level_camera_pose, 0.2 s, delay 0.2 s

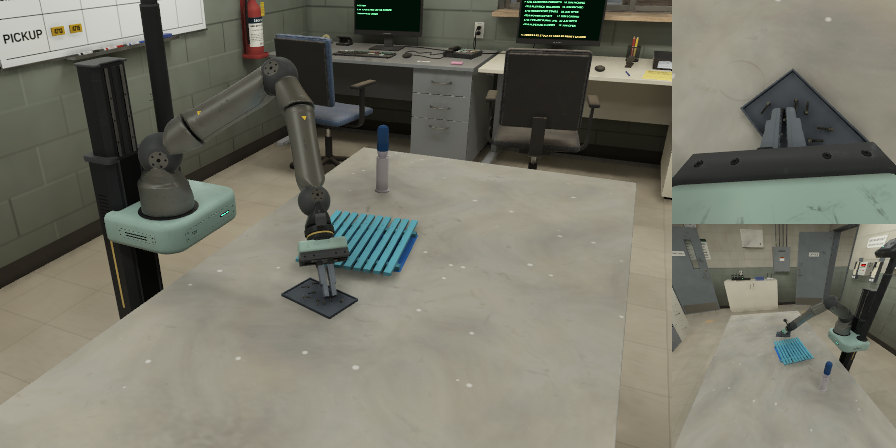R -25 706 1154, 16 71 -69, -98 0 -22, 6. Base. Camera 725, -1 42 91, 100 2 0
R494676539516571431402500478006 B500500500

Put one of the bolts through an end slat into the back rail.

R494674539515572432402500478000
